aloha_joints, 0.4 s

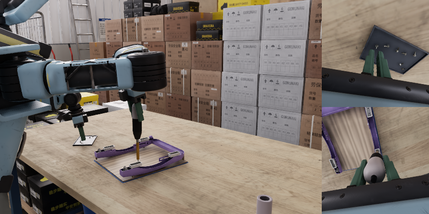R joints 118 53 -92 122 82 -88 78, 459 -228 234, 21 -3 -98, -16 -99 -1, 35. L joints 67 48 -59 102 58 -81 16, 497 261 34, 14 -9 -99, 50 86 -1, 8. Torso joints 440. Base. Camera -234 -1089 514, 67 71 -22, 72 -69 -2
[1.168, 0.831, -1.027, 1.773, 1.015, -1.420, 0.272, 0.07, 2.058, 0.917, -1.605, 2.125, 1.433, -1.532, 1.368, 0.32, 0.440, 0.000, 0.000, 0.000]

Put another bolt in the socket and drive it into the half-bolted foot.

[1.165, 0.829, -1.028, 1.770, 1.012, -1.416, 0.271, 0.08, 2.056, 0.920, -1.605, 2.129, 1.432, -1.531, 1.370, 0.00, 0.440, 0.000, 0.000, 0.000]
